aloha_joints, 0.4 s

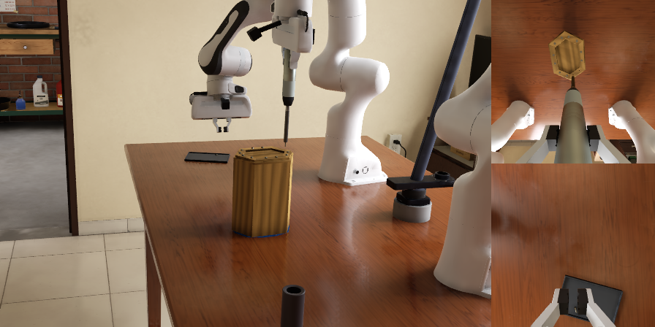R joints -138 -13 107 147 42 50 29, 411 -542 127, 0 36 -93, 100 -6 -2, 10. L joints -14 -27 55 120 22 77 32, 368 -12 421, 1 0 -100, 0 -100 0, 31. Camera 859 1436 626, -25 -92 -29, -97 25 3
[-0.248, -0.479, 0.954, 2.100, 0.388, 1.342, 0.559, 0.39, -2.404, -0.229, 1.862, 2.561, 0.728, 0.877, 0.504, 0.12]

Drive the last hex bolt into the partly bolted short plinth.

[-0.249, -0.479, 0.952, 2.098, 0.388, 1.345, 0.559, 0.27, -2.630, -0.537, 2.077, 2.474, 0.964, 0.694, 0.302, 0.12]
